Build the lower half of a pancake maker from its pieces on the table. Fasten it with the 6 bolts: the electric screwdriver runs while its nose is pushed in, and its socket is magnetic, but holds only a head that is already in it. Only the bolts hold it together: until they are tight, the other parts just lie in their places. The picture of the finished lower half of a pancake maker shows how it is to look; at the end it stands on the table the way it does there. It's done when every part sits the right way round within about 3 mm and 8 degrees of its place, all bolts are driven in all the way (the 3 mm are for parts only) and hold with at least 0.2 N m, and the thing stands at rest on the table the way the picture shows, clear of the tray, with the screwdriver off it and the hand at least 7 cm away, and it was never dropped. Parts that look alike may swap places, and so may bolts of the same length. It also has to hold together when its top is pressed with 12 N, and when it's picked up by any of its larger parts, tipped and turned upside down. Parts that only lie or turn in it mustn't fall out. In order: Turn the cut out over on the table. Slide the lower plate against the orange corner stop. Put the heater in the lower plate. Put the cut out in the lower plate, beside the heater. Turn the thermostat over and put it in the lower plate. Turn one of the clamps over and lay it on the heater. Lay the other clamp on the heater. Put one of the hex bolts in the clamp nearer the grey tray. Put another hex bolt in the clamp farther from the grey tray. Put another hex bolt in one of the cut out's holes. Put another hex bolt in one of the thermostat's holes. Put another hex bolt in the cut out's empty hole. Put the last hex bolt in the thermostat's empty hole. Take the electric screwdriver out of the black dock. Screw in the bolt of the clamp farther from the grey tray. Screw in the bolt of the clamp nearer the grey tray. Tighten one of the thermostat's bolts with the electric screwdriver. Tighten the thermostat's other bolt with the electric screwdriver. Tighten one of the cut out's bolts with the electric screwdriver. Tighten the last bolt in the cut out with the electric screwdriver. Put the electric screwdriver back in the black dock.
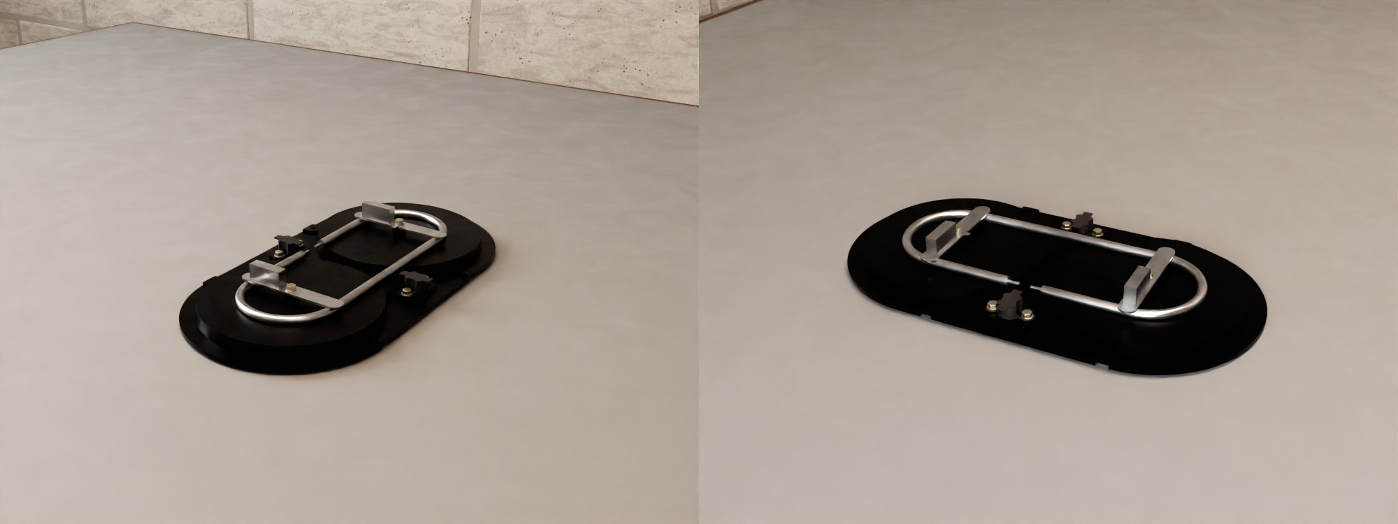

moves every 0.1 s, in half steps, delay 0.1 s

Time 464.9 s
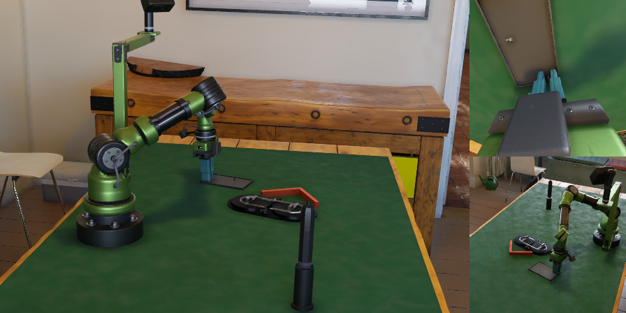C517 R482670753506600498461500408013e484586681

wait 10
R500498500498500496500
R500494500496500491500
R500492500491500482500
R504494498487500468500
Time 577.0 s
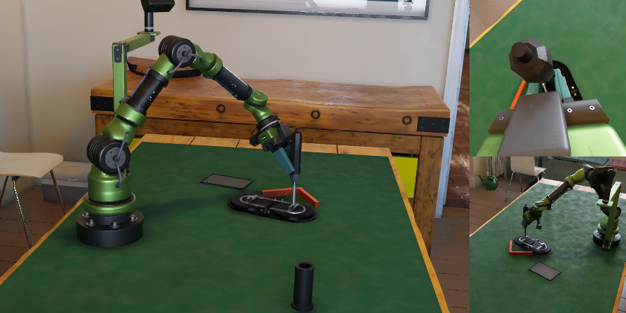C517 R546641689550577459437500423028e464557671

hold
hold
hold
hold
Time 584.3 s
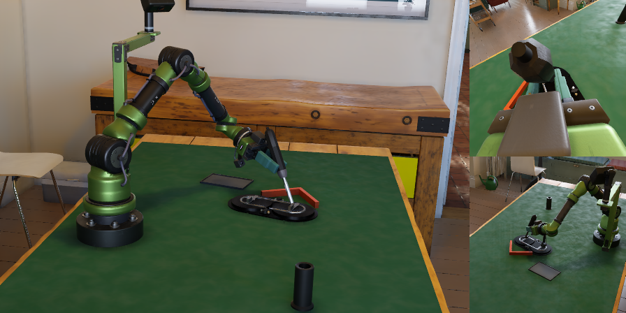C517 R536642698569539440436496424028e462566688

hold
hold
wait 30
R500498500
R498496501
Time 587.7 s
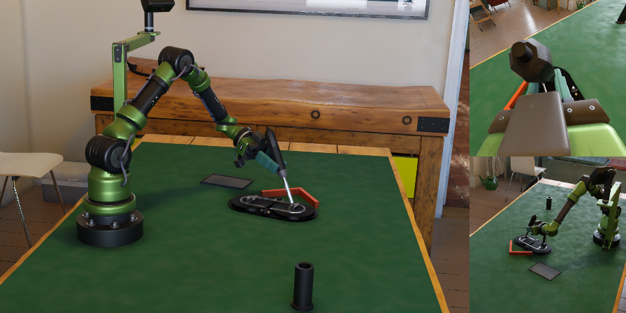C517 R536642698569539440436496424028e462566688

R496492502501502502500e504494489
R488486503505500506500
R480480505511500508500
R466480507516500515500
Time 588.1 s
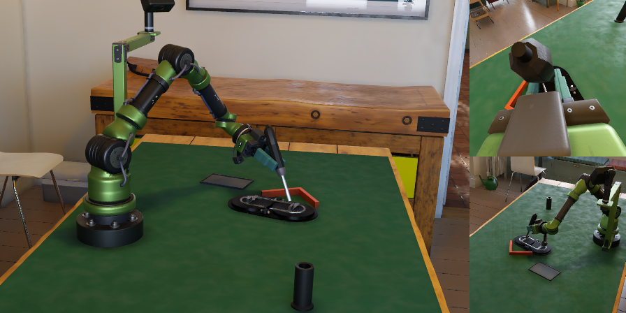C517 R535640699568543441436496423028e463564685

R455482508521500521500
R448484511525498526500
R444488513526500527500
R449494513523500525500
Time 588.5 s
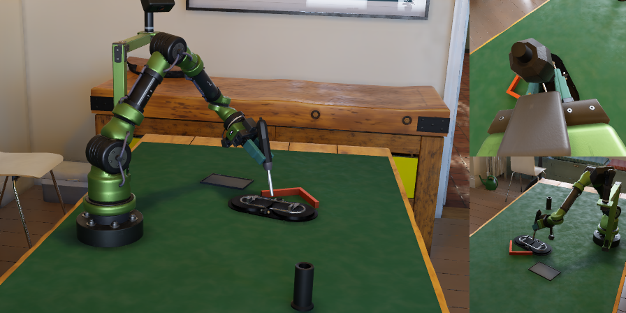C517 R525636701560562450437499423028e458556677

R457498512520500519500
R471498509513500514500
R484500503509500509500
R492500502
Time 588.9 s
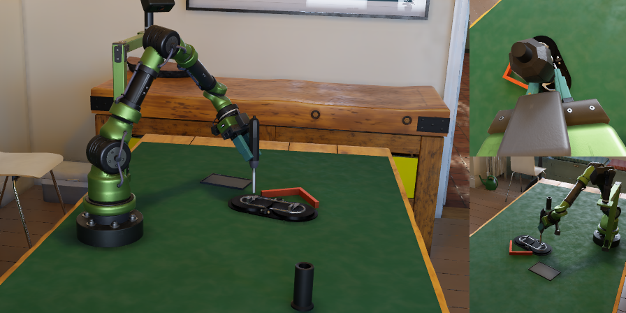C517 R517636703551576458437500423028e455551670

hold
hold
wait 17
R500500500
R503504501
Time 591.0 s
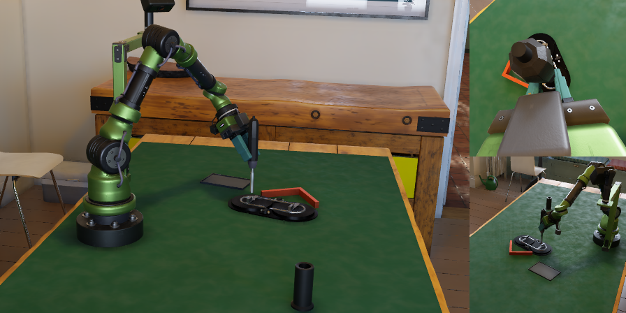C517 R516636703550577459437500423028e454551669

R503510501
R502512499
R502512499
R502506499
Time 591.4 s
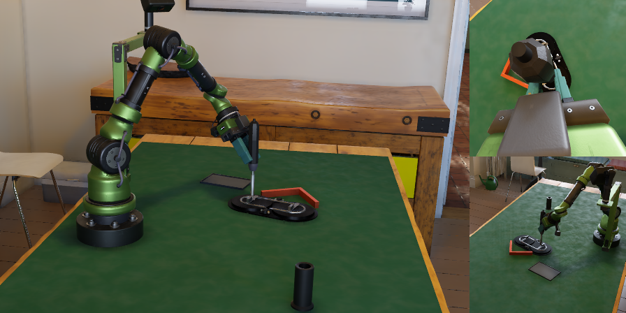C517 R517638703550577459437500423028e455551670

R500502500
R498502501
R498506501
R500504500
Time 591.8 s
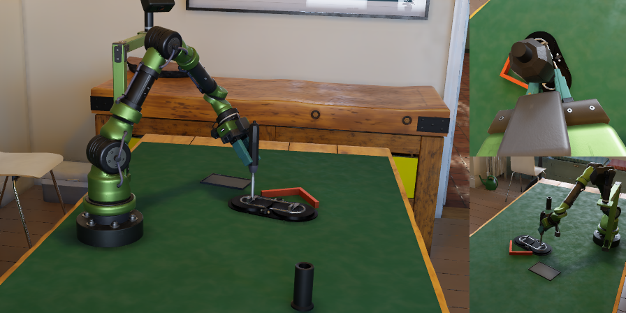C517 R517639703550577459437500423028e456552670

R506502499497500504500
R519504502492500515500
R530506508489500527500
R529508511488498530500
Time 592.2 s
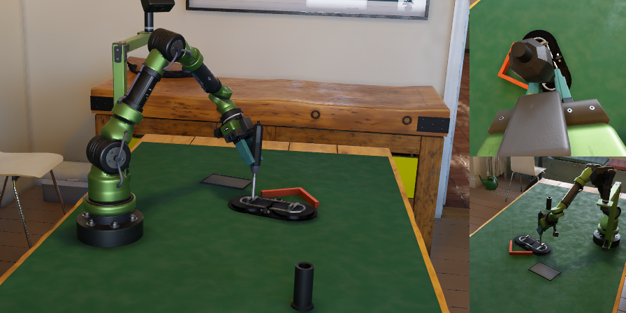C517 R519640704544579457437493423028e458553671

R525508510490496527500
R512506506494498516500
R504502503
hold
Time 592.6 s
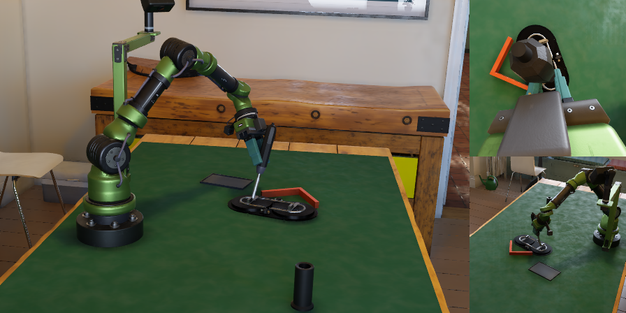C517 R523641705531582452440478423028e465560676

hold
hold
hold
hold
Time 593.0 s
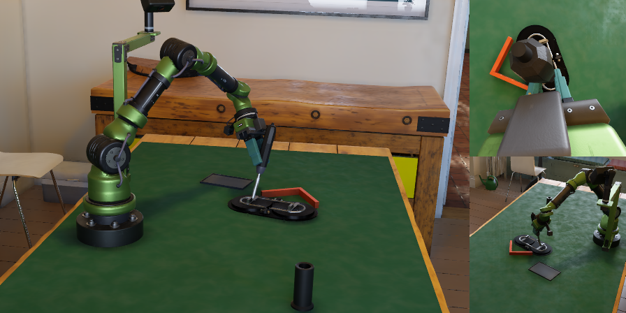C517 R523641705532582452440478423028e465560676

hold
R491500495506500488500
R479498492510502475500
R473496489512502470500
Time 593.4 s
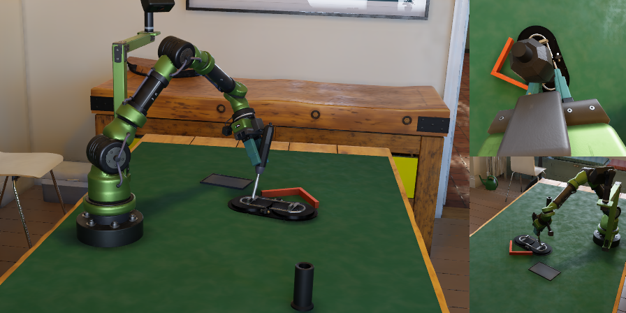C517 R522641705536581454439483423028e464559675

R473498489512502470500
R481500492508502481500
hold
R496502502
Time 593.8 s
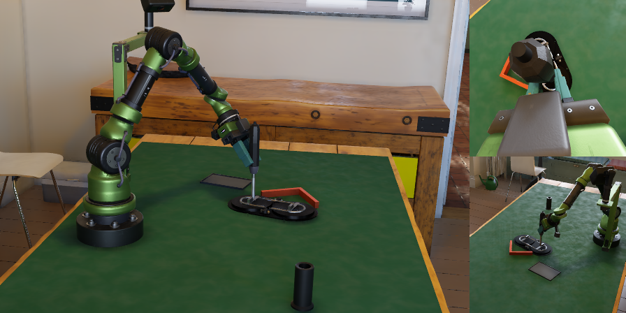C517 R517640703550576459437500423028e456552671

R495502503501500502500
R494502501
R496504500
hold
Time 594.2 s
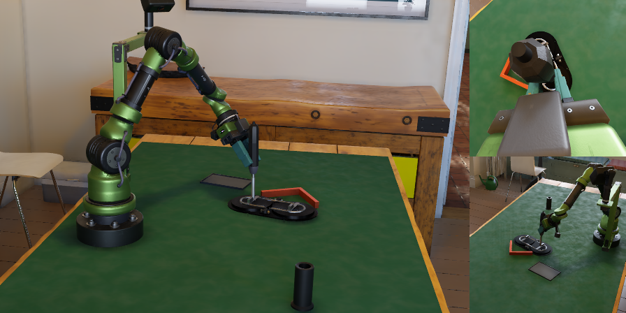C517 R517640703551576459437501423028e456552671

hold
hold
hold
hold
